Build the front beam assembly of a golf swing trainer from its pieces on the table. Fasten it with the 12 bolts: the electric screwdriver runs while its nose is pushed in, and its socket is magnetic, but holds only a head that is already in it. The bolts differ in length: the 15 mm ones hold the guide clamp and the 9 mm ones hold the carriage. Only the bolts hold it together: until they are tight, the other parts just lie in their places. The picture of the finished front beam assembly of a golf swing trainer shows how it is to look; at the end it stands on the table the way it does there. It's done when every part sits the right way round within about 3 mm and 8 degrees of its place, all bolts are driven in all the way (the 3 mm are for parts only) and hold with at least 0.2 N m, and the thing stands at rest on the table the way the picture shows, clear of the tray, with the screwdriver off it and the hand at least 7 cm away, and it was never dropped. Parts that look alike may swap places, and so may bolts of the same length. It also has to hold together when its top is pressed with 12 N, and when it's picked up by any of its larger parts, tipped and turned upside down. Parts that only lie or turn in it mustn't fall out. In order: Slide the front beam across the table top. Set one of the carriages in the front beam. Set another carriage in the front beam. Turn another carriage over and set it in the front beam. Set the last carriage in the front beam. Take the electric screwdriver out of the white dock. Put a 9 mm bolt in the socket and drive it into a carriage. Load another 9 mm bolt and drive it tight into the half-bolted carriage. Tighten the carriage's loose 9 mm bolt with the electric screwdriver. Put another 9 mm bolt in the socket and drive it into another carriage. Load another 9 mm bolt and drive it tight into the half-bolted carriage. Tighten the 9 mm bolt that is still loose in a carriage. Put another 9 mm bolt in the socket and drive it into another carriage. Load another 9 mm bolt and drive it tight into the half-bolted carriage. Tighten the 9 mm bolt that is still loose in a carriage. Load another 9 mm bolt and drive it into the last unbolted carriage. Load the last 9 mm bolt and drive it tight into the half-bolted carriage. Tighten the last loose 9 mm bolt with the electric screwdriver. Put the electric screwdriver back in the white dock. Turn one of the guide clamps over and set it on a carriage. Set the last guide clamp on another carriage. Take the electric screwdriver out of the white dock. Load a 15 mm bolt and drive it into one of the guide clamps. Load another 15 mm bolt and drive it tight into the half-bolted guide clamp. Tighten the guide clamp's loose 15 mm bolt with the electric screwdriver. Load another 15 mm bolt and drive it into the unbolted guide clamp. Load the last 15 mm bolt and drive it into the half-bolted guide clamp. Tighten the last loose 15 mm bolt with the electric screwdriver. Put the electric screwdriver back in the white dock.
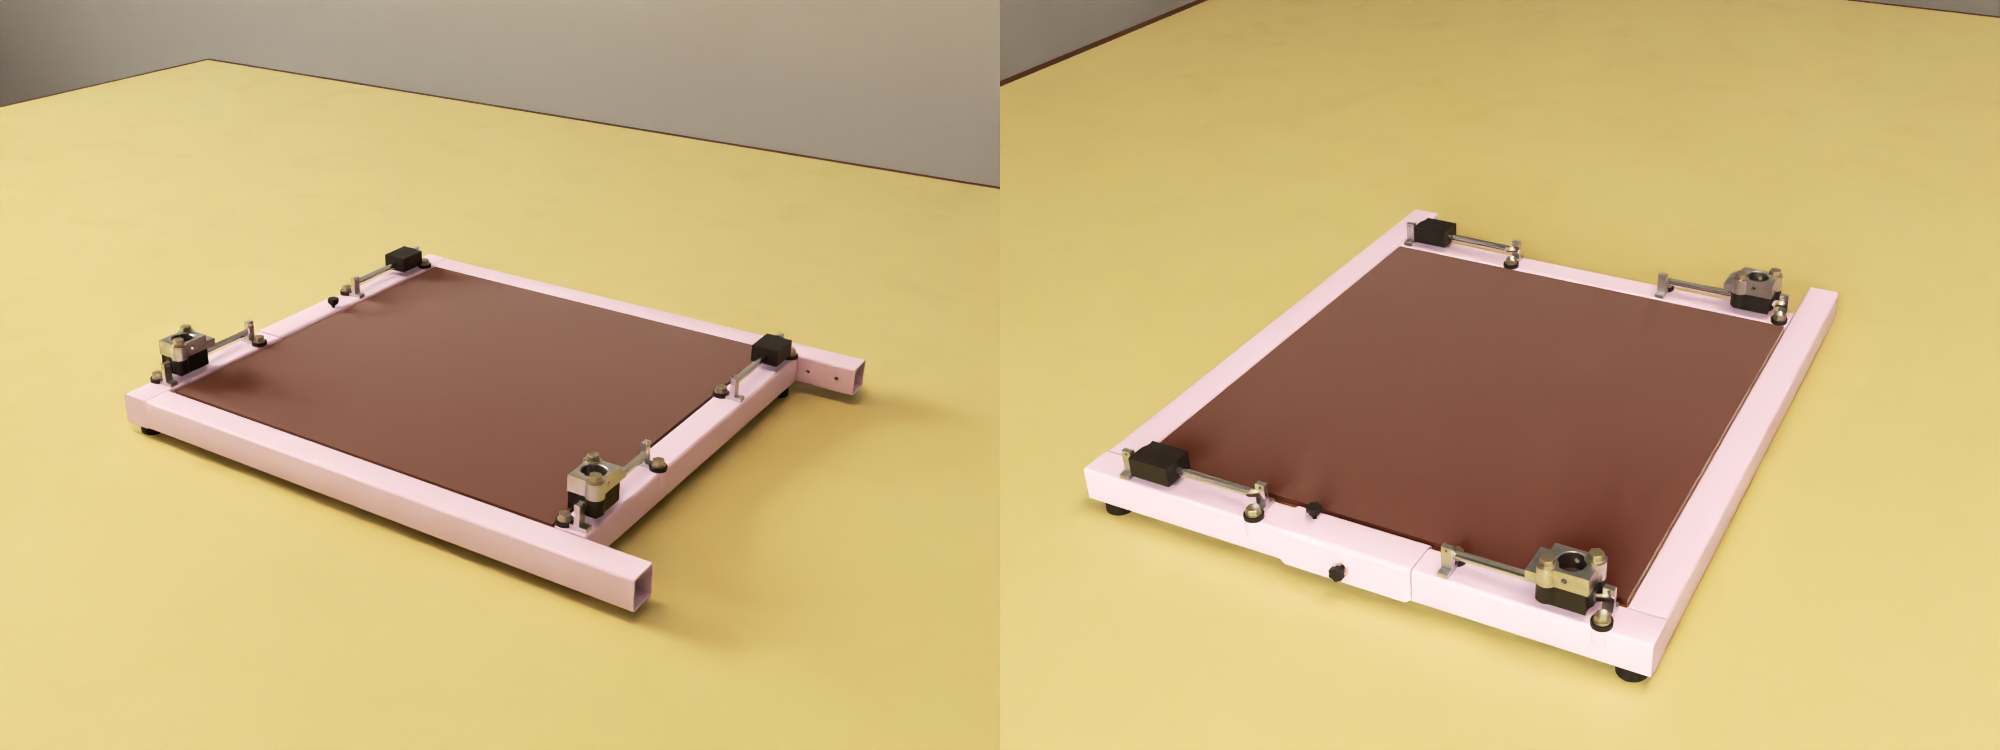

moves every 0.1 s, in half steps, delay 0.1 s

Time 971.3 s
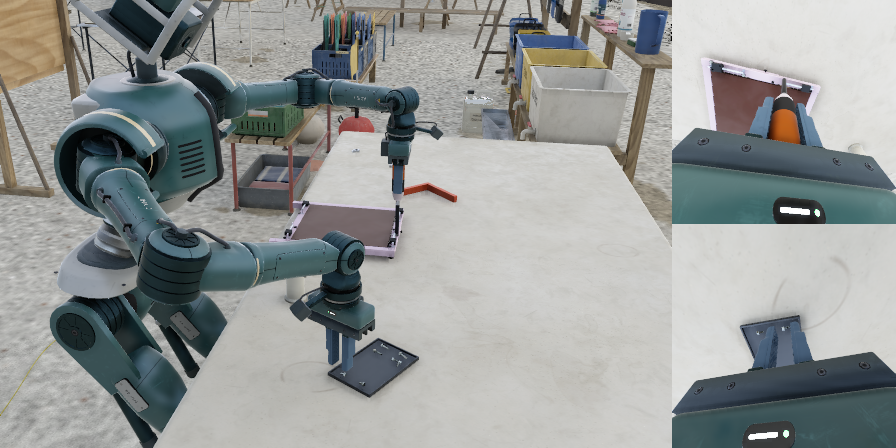C523 R504674498500600500421500561019e449600449 L539645636500600500483500401030e480595683

R503508504500508500500 L500496500
R505510507500514500500 L500492500500496500500
R509512509500518500500 L500486500500494500500
R508514511500518500500 L500476500500494500500
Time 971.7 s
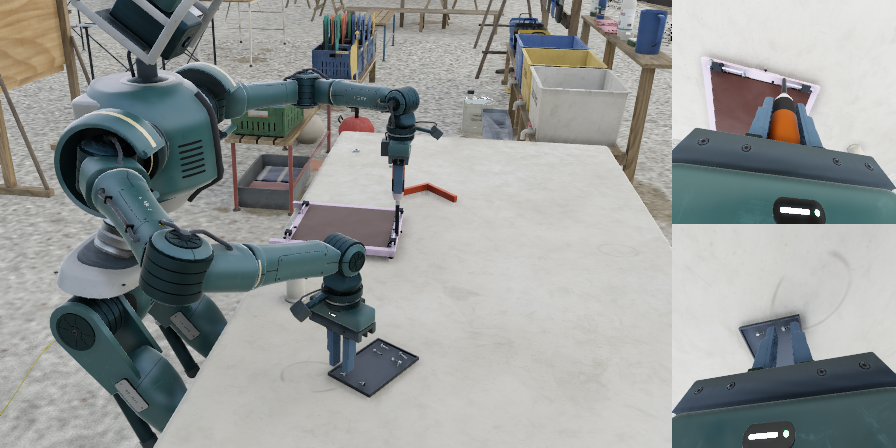C523 R505675499500600500426500567019e451602451 L539645636500600500486500401030e480594683

R507518508500518500500 L501472498500496500500
R506518506500512500500 L501472498
R504518502500506500500 L498474499
R500514500 L498482499
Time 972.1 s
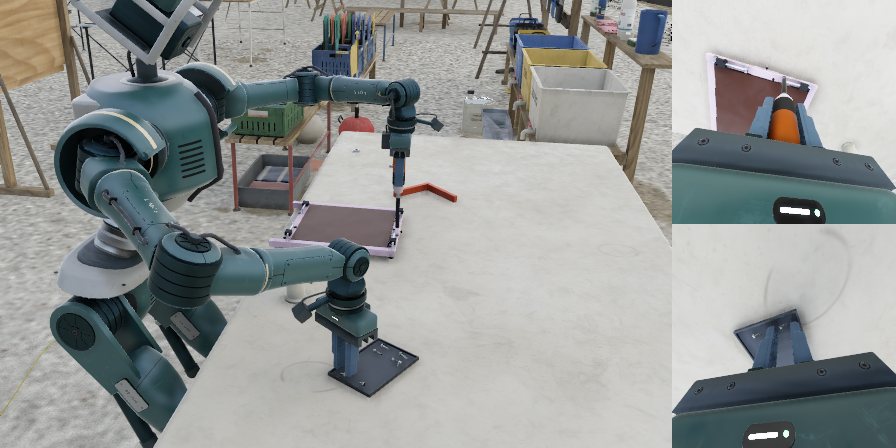C523 R507679501500600500434499575019e452604452 L539639636500600500488500401030e481593682

R499510502 L500490500
R499506502
hold
R497504501500500500500
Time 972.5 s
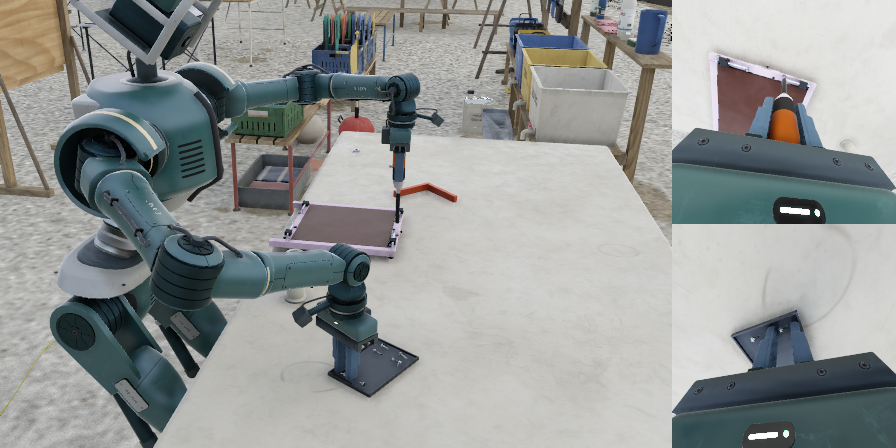C523 R507681501500600500434500575019e453604452 L539638636500600500488500401030e481592682

R497504501500500500481
hold
hold
hold
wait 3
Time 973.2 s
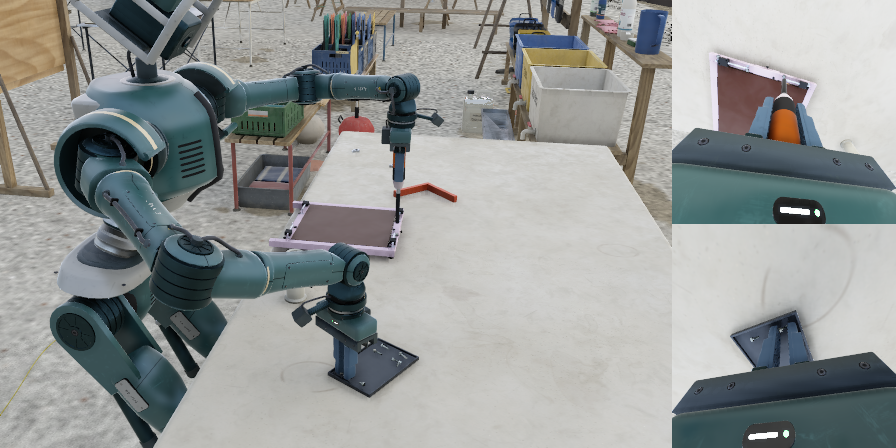C523 R507681501500600500434500575012e452604452 L539638636500600500488500401030e481592682

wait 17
R500502500
R498498499
R500494500
R506488501
